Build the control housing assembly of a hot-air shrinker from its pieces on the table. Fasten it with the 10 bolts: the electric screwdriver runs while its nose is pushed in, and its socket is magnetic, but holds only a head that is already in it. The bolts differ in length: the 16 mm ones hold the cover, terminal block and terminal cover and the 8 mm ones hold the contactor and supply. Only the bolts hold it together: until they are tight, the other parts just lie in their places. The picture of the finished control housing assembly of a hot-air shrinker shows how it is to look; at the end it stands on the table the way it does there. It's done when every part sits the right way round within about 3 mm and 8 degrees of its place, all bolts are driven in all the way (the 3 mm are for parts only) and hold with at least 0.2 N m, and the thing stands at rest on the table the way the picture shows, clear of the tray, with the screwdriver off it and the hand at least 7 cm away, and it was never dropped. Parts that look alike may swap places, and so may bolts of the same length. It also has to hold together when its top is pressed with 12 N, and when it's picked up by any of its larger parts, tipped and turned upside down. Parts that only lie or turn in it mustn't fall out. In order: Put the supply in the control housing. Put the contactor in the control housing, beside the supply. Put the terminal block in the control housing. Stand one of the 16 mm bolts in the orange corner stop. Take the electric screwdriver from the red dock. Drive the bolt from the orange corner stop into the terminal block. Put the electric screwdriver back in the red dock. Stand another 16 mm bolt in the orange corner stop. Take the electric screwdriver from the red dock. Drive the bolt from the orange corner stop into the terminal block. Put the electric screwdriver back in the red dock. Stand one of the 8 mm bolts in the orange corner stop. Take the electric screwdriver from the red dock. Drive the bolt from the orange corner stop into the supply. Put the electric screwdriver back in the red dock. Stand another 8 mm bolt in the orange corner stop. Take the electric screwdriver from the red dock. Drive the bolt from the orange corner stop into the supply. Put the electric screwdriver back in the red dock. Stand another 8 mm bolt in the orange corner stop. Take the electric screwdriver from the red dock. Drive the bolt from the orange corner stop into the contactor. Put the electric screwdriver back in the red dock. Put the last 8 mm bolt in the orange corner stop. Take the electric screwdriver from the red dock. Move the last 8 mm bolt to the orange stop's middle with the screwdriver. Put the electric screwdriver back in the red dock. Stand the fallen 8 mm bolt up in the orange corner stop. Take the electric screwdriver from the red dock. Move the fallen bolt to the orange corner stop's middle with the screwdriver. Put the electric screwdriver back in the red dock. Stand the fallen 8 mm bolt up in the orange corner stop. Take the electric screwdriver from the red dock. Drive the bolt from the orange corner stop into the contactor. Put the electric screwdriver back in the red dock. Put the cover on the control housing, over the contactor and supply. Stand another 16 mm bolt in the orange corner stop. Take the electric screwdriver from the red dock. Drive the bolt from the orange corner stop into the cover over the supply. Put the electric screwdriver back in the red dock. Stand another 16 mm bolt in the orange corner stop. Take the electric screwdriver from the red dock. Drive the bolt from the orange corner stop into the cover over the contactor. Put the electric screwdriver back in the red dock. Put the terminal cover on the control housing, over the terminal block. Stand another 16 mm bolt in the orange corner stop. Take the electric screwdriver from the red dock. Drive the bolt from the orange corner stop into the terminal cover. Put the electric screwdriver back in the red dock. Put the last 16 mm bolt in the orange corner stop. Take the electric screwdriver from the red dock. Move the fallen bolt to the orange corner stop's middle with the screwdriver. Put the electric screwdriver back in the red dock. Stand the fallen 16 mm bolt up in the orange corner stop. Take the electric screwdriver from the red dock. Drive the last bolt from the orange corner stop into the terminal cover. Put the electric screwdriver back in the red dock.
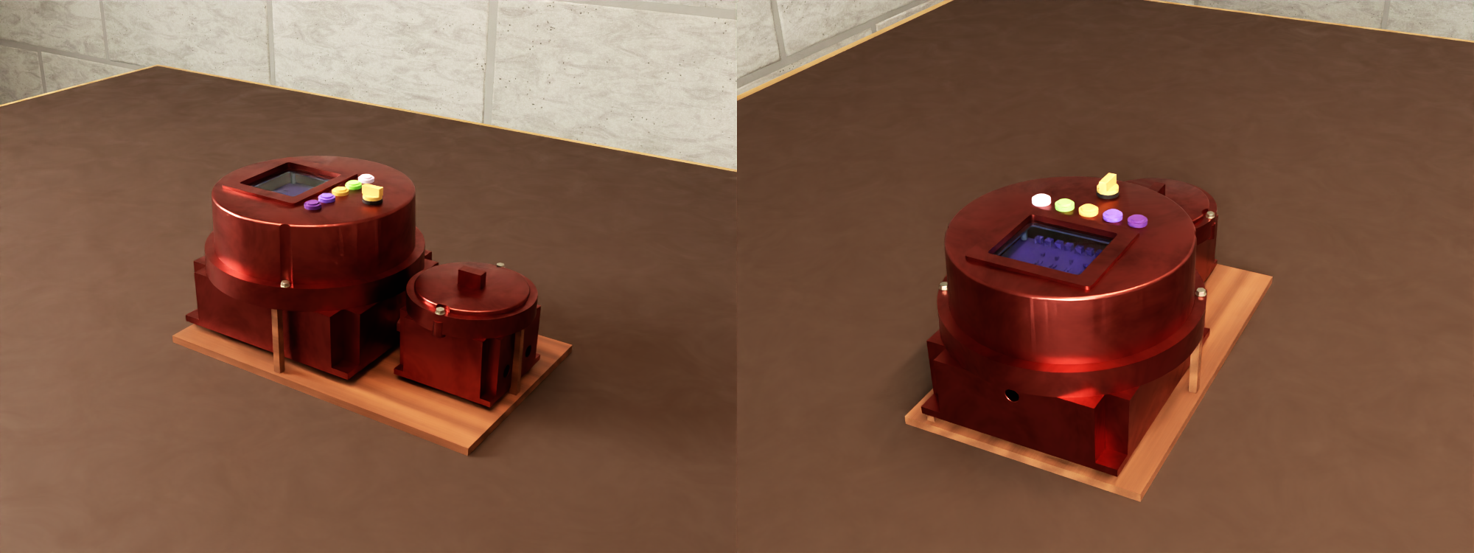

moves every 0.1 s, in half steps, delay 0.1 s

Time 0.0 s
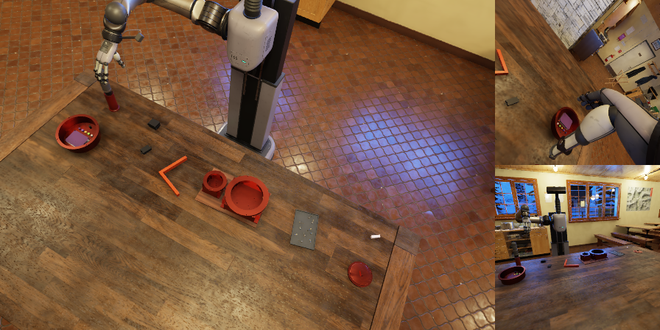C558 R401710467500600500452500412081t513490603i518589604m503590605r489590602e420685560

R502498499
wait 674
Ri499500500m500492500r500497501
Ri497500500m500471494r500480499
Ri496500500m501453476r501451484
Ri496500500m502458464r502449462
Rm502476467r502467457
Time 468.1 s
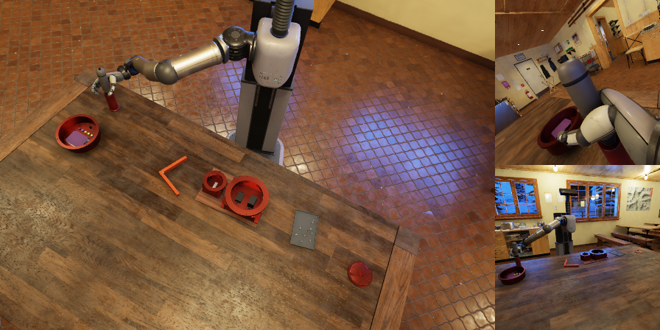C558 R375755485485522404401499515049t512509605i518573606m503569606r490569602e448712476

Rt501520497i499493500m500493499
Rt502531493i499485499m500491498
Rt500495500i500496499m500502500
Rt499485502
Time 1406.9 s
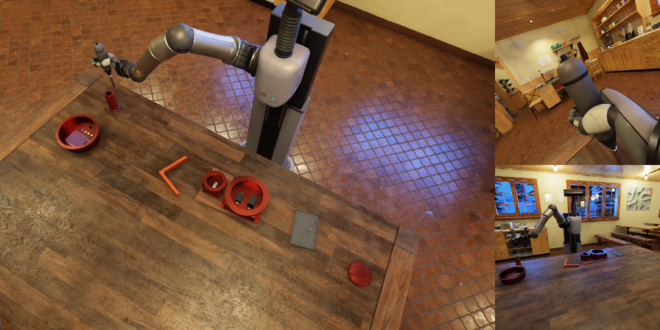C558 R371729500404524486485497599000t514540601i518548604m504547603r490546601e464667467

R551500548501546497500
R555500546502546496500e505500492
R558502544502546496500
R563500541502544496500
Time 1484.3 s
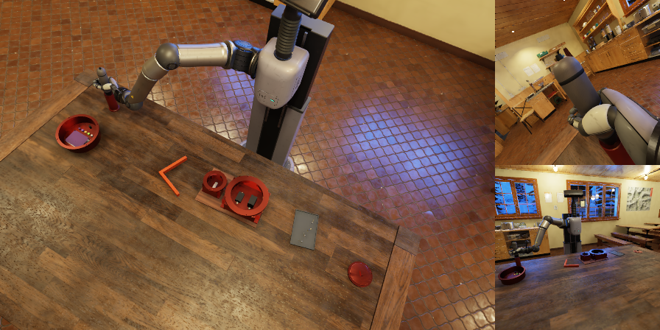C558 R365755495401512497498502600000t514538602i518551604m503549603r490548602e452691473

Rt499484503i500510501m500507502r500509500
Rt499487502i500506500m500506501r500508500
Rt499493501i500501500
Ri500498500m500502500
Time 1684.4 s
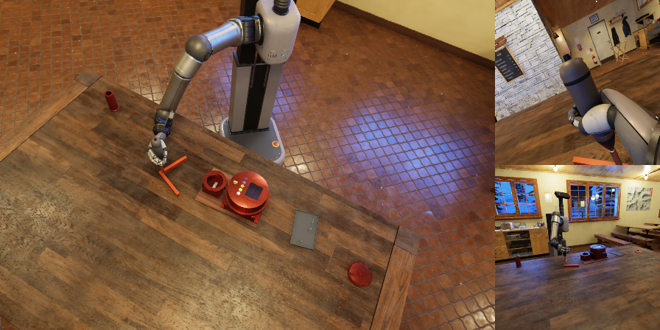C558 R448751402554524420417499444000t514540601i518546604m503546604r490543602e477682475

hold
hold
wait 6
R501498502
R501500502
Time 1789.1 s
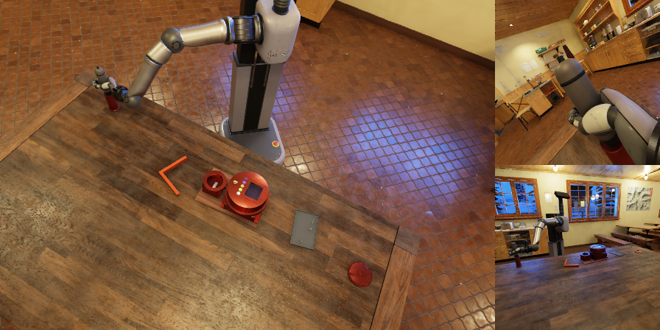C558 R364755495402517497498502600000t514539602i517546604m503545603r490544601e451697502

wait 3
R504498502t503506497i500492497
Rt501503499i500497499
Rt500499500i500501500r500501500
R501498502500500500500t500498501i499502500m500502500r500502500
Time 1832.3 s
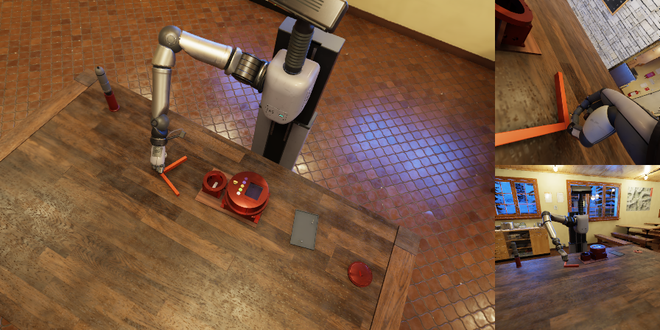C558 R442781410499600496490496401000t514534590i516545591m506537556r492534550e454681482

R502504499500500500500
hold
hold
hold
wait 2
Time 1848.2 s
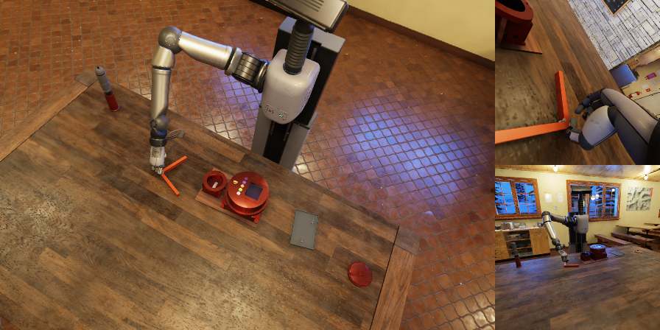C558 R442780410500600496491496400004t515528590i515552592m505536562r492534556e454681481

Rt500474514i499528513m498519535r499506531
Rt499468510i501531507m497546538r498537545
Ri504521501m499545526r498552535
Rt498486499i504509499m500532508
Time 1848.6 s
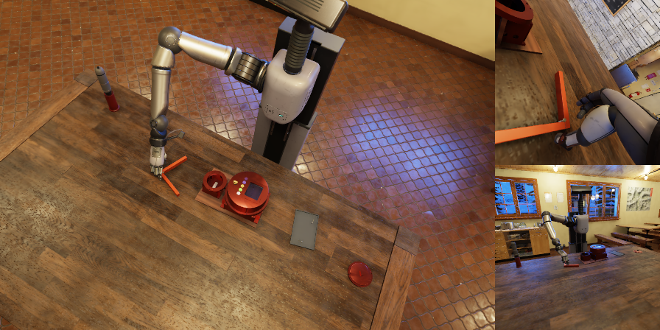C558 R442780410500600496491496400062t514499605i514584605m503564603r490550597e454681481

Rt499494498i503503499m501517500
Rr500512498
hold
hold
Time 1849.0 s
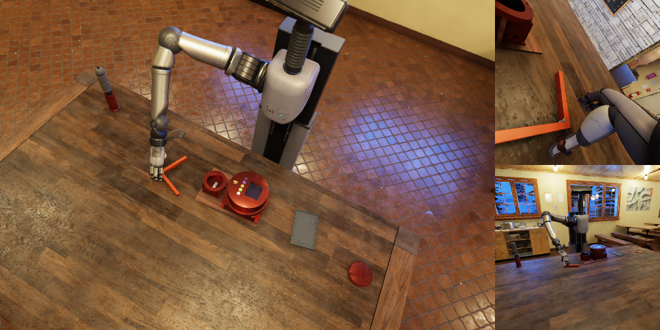C558 R442780410500600496491496400081t513490603i517586605m504589605r489587603e454681481

hold
hold
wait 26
R499498503
R495496510500504496500
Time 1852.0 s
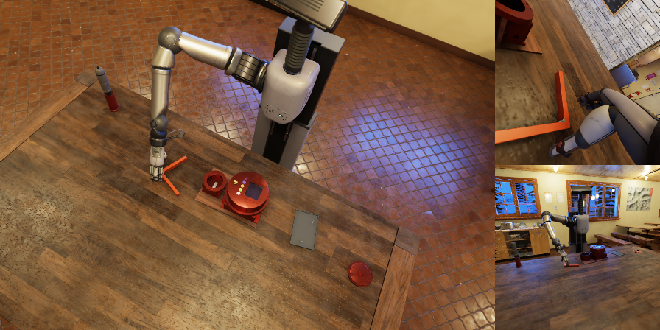C558 R442780410500600496491496400081t513490603i517587605m504589605r489590602e454681481

R486492523499512491500i500501500m500499500r500499500
R475488536497518488500
R465486550498526485500t500501501i501500500r500499500
R458484561497530480500i500499500m500499500
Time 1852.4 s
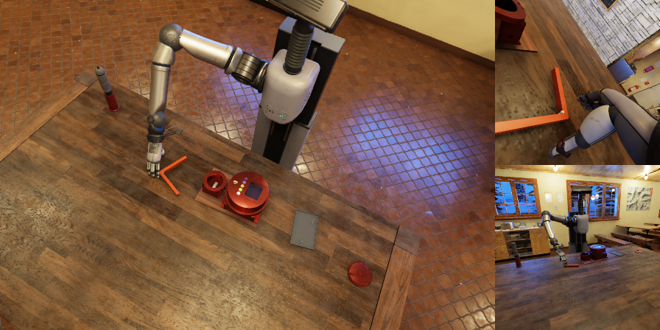C558 R439779415505600495483496401081t513490603i518588605m504589605r490589602e454680484

R456482570495534477500t500502501m500498500r500499500
R455480575492536476500
R458480580492536476500t500502501i500499501r500498500e515478528
R460482584491536477500e514472515
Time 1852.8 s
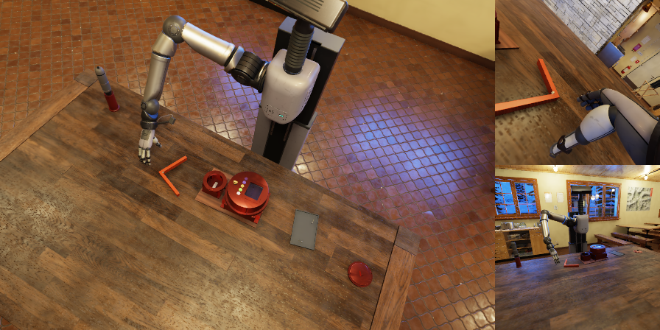C558 R431776427517598489462496407081t513492604i518587605m504587605r490588602e457677491

R460482584491536477500t500502501i500497501e513470502
R459482582489536479500t500501500i500499500m500499500r500499500e507476493
R461484581487536480500t500502501r500499500e505482485
R461484581486536481500t500507502i500498501m500498500r500499500e500490481
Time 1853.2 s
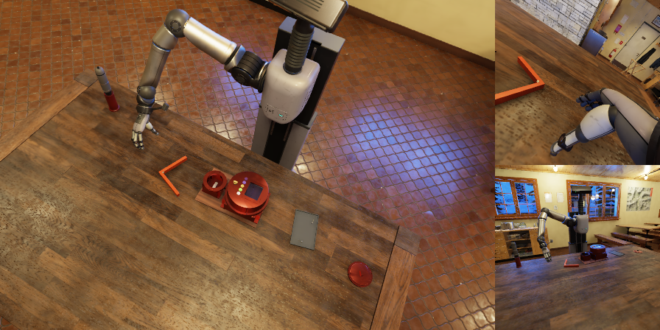C558 R424773442527594477442497418080t513493604i518585605m504586605r490586602e459672493

R461486578484536482500t500514503i500494502m500497501r500498500e496498479
R461486574484536482500t500521502i500488503m500494501e492506479
R462486571482536483500t500515501i500491501m500496500r500498500e490512480
R462486568481536484500t501520499i500489501m500494500e488518484
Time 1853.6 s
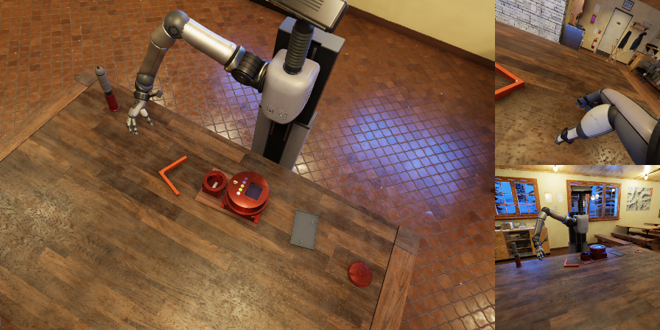C558 R418770456531587461425497434057t513510607i518577608m504582606r490584602e459671489

R464486567482536486500t500510499i500495500m500497500r500498500
R466484566480536487500t500506498i500498499m500497500r500499500e490524499
R468484567480536487500t499485498i500504497m500494499r500490500
R469484568478536488500t499476498i500514497m500503499r500499500
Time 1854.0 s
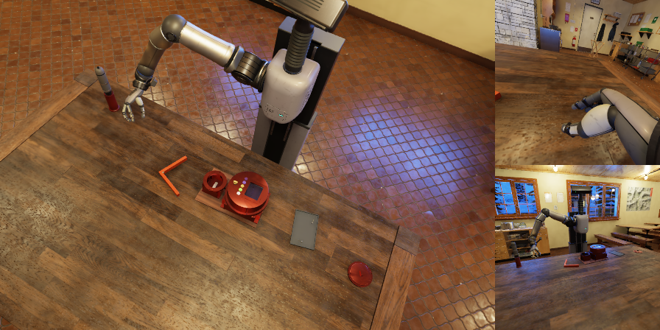C558 R411767468528578444412497453037t513522606i517566609m504578606r490582602e457674488

R472484569478536490500t500496499i500497498m500487500r500485500
R473486571476536491500t500496499i500501498m500496500r500495500e496528524
R476484571477536493500t500493500i500506499m500504500r500504500
R477486573477536493500t500488500i500511499m500511500
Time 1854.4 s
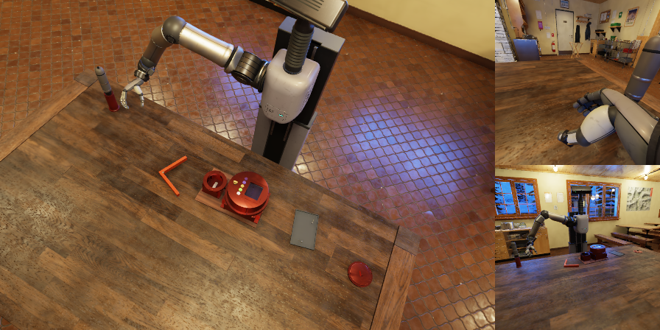C558 R406764480518568428403498474048t513509605i517570606m504570606r490571602e456678492

R478484575476536496500
R477484573475536497500
R475486570475536497500i500501500e499534522
R474486561474536500500
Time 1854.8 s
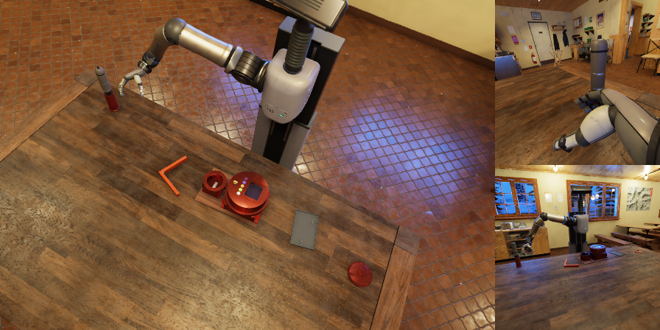C558 R401761493502555417400498496070t513498605i517580605m504580606r490581602e456683496

R471486551475536501500e497530511
R464486541476536503500
R461486531476536503500
R454484521474536504500
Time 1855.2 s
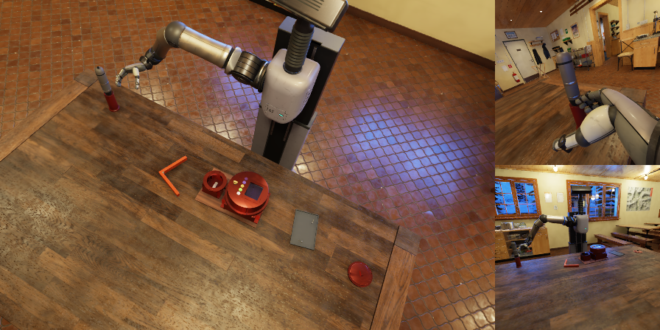C558 R395759503483542411402499519070t513498605i517580606m504581606r490581602e456688499

R451484512475536506500
R448488504478534506500e499512498
R454490498483528506500
R465494496489522505500
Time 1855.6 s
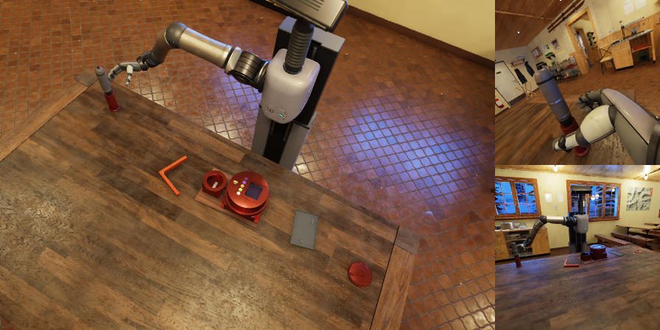C558 R385756505462528412408500539070t513498605i517580606m504581606r490581602e456690500

R477494493492514503500
R490496495
hold
hold
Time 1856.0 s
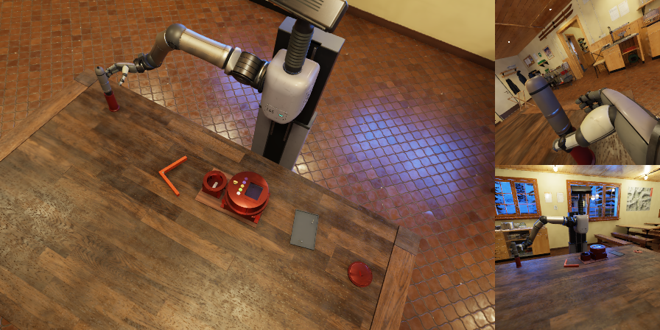C558 R380755505455523414411500546070t513498605i517580606m504581606r490581602e456691500

R502498499
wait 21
R500498496
R494498487498500501500
R488498477497500499500
R480496461496502498500
R474494450495500496500
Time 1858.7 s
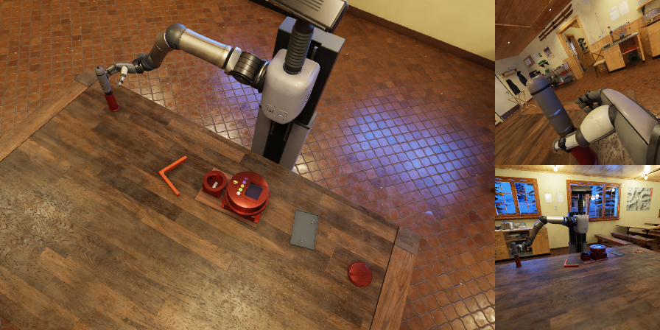C558 R380755504455522414411500546070t513498605i517580606m504581606r490581602e456691500

R473494446
R476496449498500497500
R478496453e494502487
R479498454
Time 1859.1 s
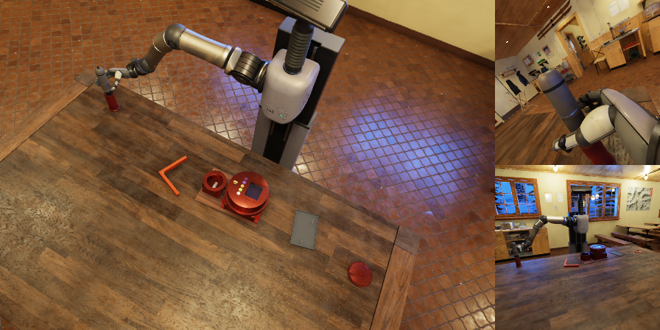C558 R374755494455521413412504547070t513498605i517580606m504581606r490581602e456690498

R482498459
R486498466
R493498481
hold
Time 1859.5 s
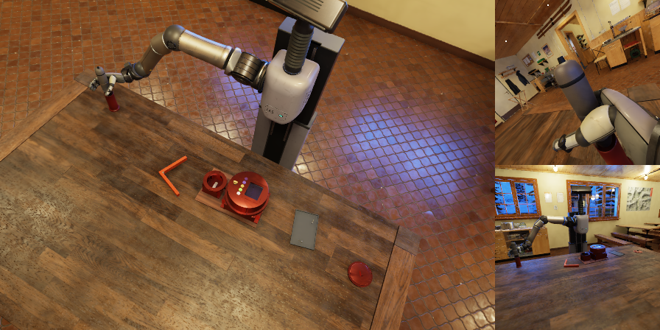C558 R370755487455521413412504547070t513498605i517580606m504581606r490581602e455690497

hold
Rt500504500i500496500m500496500r500496500
Rt500511500i500489500m500489500r500489500
Ri500489500m500489500r500489500
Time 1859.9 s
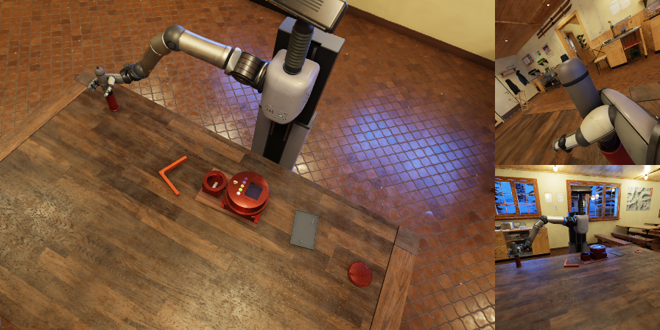C558 R370755486455521413412504547069t513498605i517580606m504580606r490580602e455690497

Rt500509500i500497500m500495500r500496500
Rt500502500i500497500m500496500r500497500
Rt500502500
Rt500502499m500498499
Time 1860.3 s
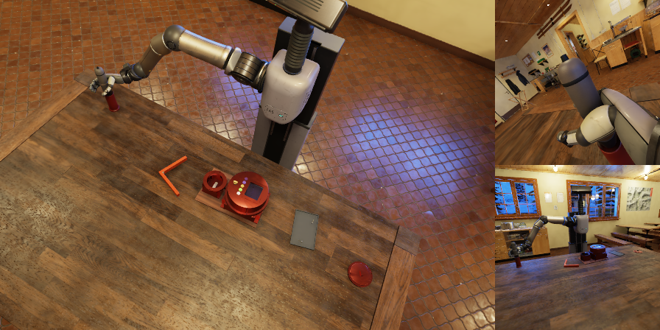C558 R370755486455521413412504547049t513509605i517571606m504571606r490571603e455690497

Rt501514498i500492499m500495499
Rt501519496i500488498m500493498r500494500
Rt502528493i500482497m500489498
Rt502524492i500484496m500489498
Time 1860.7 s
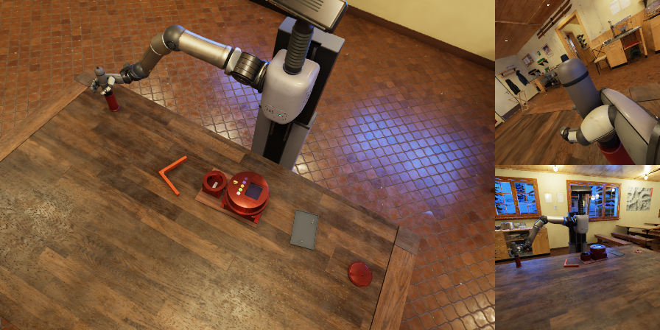C558 R370755486455521413412504547031t514520603i517562605m504565605r490568603e455690497

Rt499488503i500506501m500502501
Rt498478506
Rt498473506
Rt499489502
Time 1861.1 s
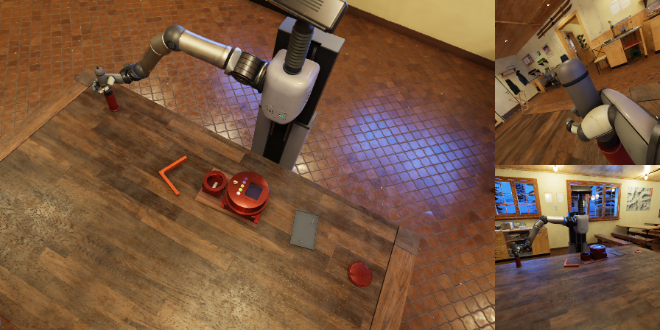C558 R370755486455521413412504547023t513524603i517559604m504561604r490563603e455690497

Rt500498500
Rt500506499i500497500m500497500r500497500
Rt500512498i500497500m500499500
Rt501520496i500492499m500496499
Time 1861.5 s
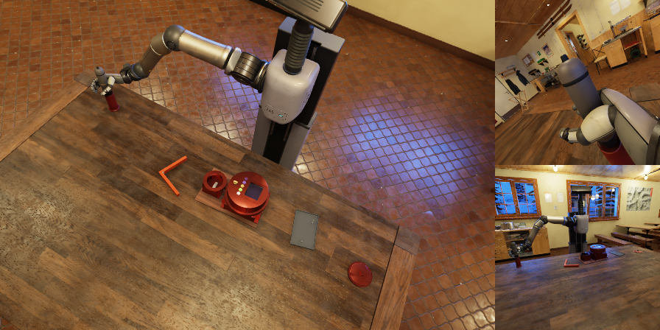C558 R370755486455521413412504547035t513515605i517562605m504563605r490563603e455690497

Rt502527491i500488497m500494498
Rt502520494r500496500
Rt502514495i500491498m500494499r500495500
Rt500501501i500497500m500497500r500494500
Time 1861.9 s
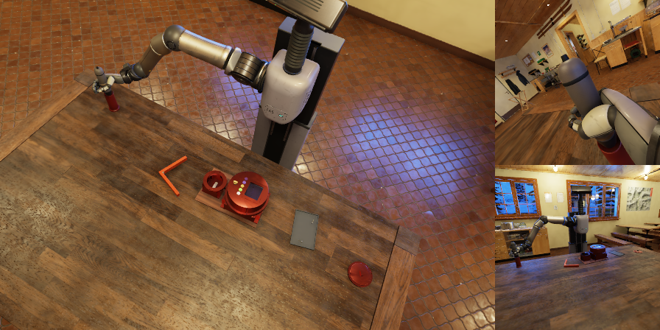C558 R370755486455521413412504547001t514540598i517551603m504557603r490560603e455690497

Rt500502500i500496499m500496500r500495500
Rt500504499i500495499m500497500r500495500
Rt501507498i500494499m500496500
Rt501508497i500493499m500496500r500497500
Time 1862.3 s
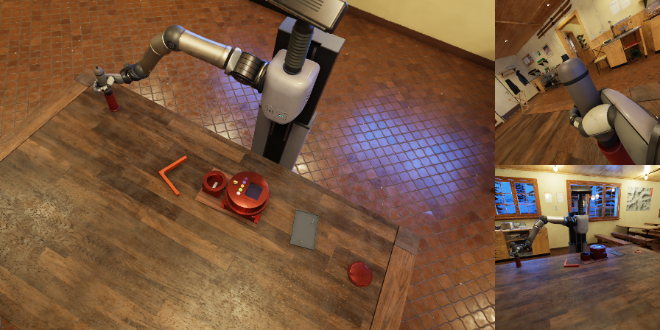C558 R370755486455521413412504547000t514541599i518549603m504552603r490553603e455690497

Rt502509496i499492498r500497500
Rt502511494i499490496m500496499r500497500
Rt502512494i499489496m500496499
Rt502513494i500488495r500498500
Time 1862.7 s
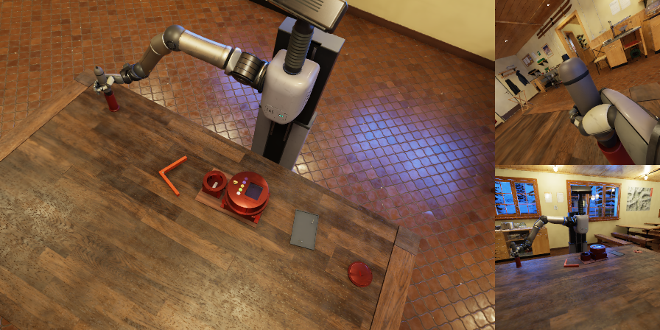C558 R370755486455521413412504547000t514543599i517549604m504548603r490549603e455690497

Rt503513493i500488495
Rt503514492i499487494m500497499
Rt503515491i498486494r500499500
Rt503516491m500497499
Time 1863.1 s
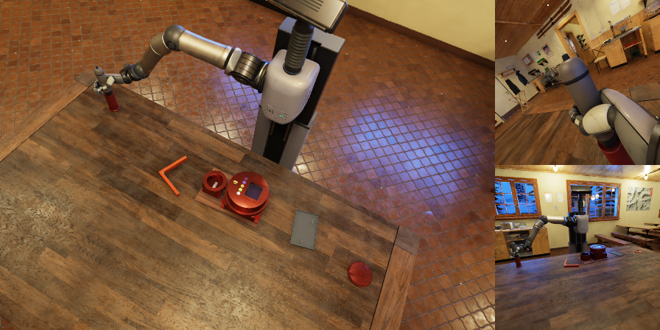C558 R370755486455521413412504547000t514544599i517548604m504546603r490547603e455690497

Ri500485494
hold
R502496499t504514493i501485494r500499500
R502486499t503511495i500488495m500499499
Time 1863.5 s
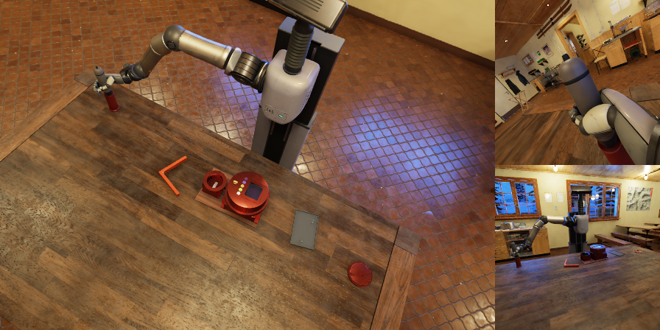C558 R370755486455521413412504547000t513544599i518548604m504545603r490547603e455690497

R502472499t502508497i499490496m500499500
R502448499t502507497i499491497m500500501
R503430498501500502500t502506498i499492498m500501501
R503416498t503505498i499493497
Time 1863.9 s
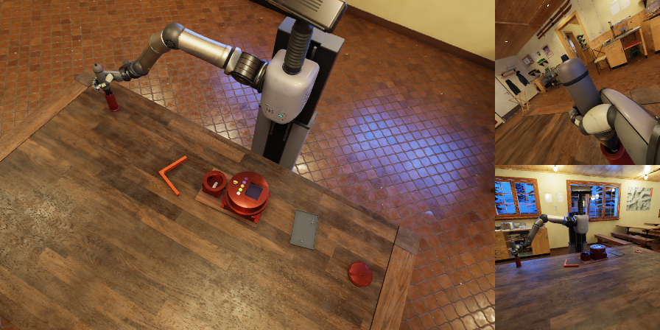C558 R370750486455521413412504547000t513543600i518548604m504546603r490546603e455687495

R503412498
R503414498t502505498i499493497
R503420498
R504434500i500493498
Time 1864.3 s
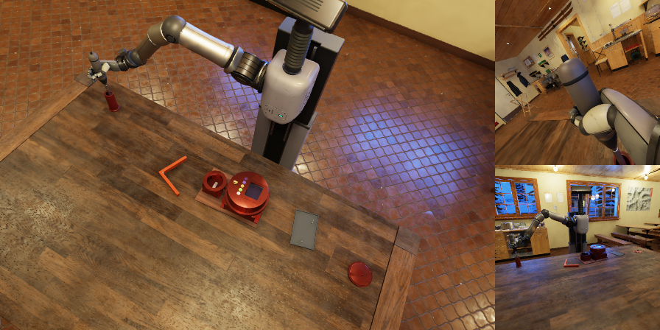C558 R370735486455520413412504547000t513542600i517548604m504546604r490546603e457676489

R503452501t503504499m500501500
R503472501
hold
Ri499494498
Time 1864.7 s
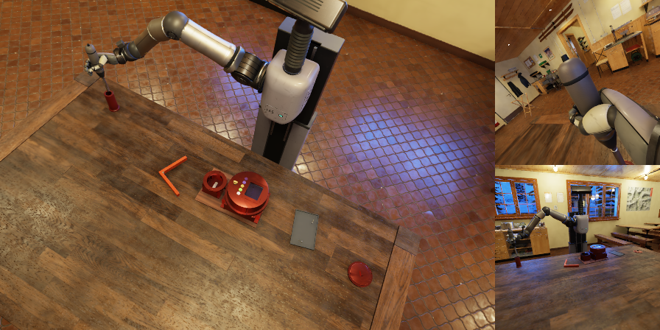C558 R370727486455521413412504547000t514541600i518548604m503547604r490546603e459670486

hold
Rt503506498
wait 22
Rt504506497
hold
hold
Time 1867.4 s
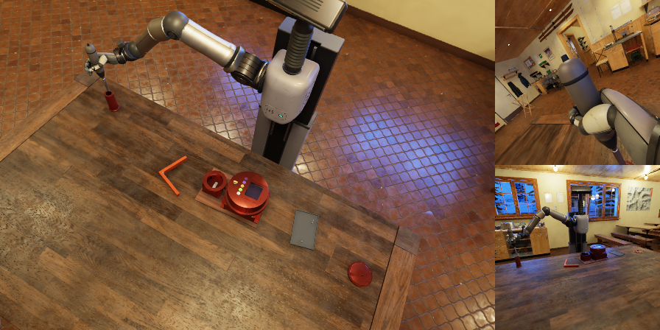C558 R370727486455520413412504547000t514542600i518549605m503547604r490546603e459670486

Rt503506498
hold
hold
hold
hold
hold
hold
hold
hold
hold
hold
hold
hold
Ri499494498
hold
hold
hold
hold
Ri500494498
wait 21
Ri500495498
hold
hold
Ri500494498
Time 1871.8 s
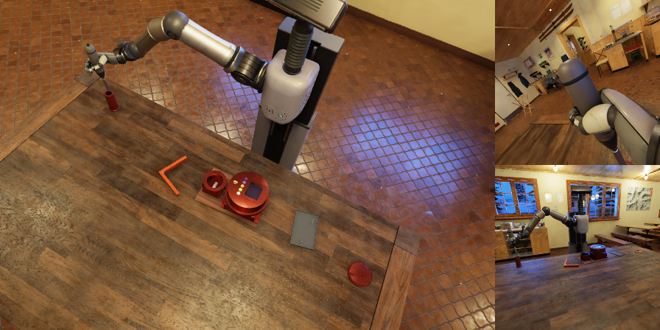C558 R370727486455520413412504547000t514542600i518549604m503547604r490546603e459670486

hold
Rt502506498
R507494493502496499500
R518490487503492501500
R530484477504486502500
R544478465505478504500t503506497e501484471
R557476455505470504500e502484461
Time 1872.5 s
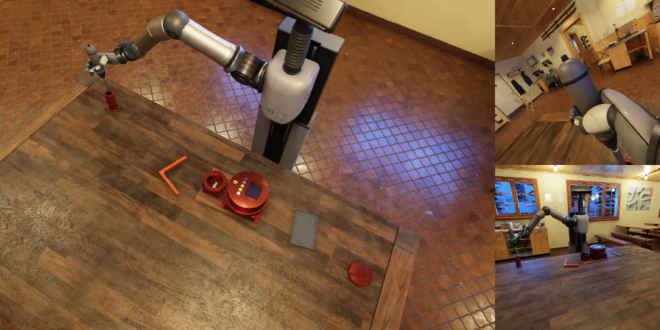C558 R372726484458521412410503543000t514542600i518549604m503547604r490546603e459669486

R567476444505464504500
R574478437506460506500
R578482435506458506500
R579486437506458506500
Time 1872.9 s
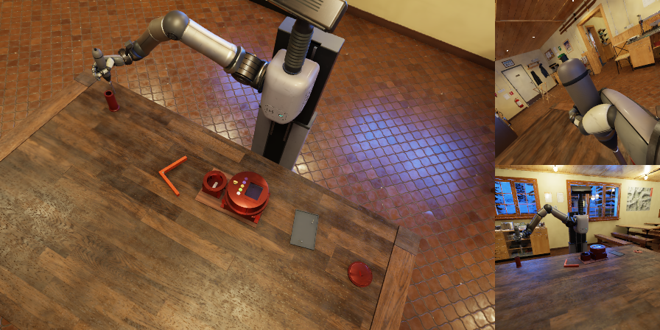C558 R383723475476523406403499524000t514543600i518549604m503547604r490546603e460665480

R576492436508458505500
R576496436508456505500e506490475
R575498435506456506500
R577502434506456506500
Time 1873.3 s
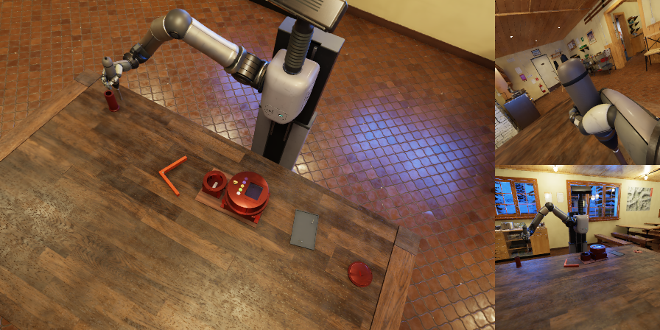C558 R397722463500526403400496499000t514543600i518549604m503547604r490546603e462661476

R580504432506458506500
R581508433507458507500
R581508433507458507500
R581510433507456507500
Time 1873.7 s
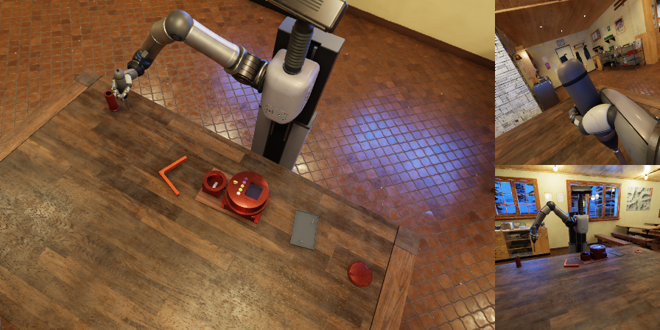C558 R411723451523529407404492474000t514542600i518549604m503547604r490546603e464659471

R583510432506456506500
R581510433506456506500
R579510434506458506500
R578512433507458507500
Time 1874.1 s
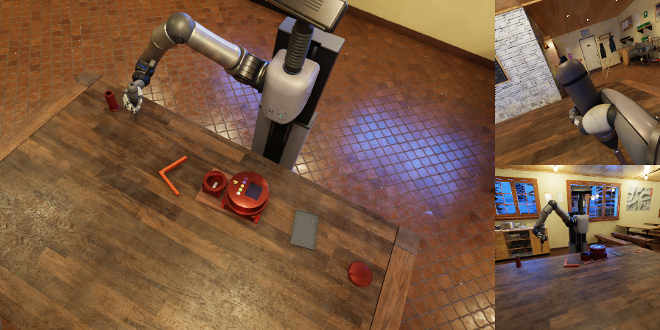C558 R426725439545534417414490449000t514542600i518549604m503547604r490546603e466657466

R580516432507458507500e510498456
R579520430507458507500
R579524430507458507500i499493498
R578526428507458507500e513510449
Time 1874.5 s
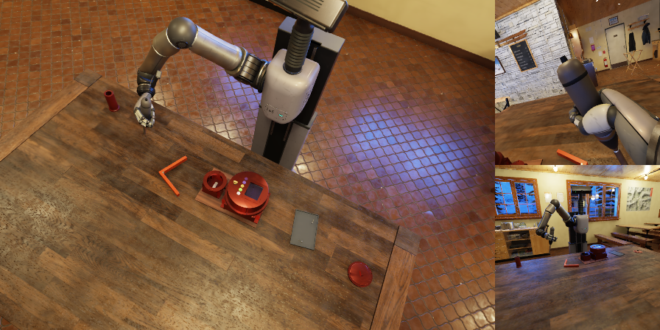C558 R440729427563538433431490429000t515542600i518549604m503547604r490546603e467657459

R579530430506458506500
R577534431506460506500
R577540434507460507500e512522443
R567546444506466506500
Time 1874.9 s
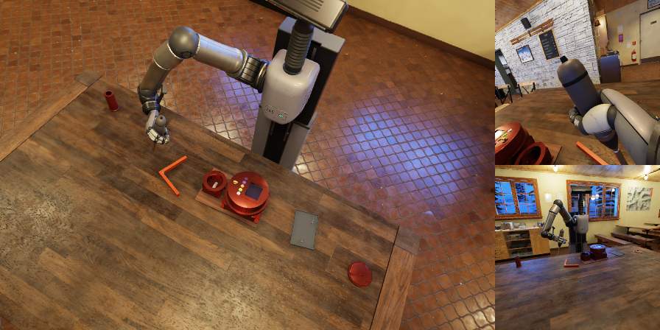C558 R454735415577543453452490413000t514542600i517549605m503547604r490546603e469659450

R553548456503472505500
R533546473502484503500
R514542489502492503500
R506530499e491524489
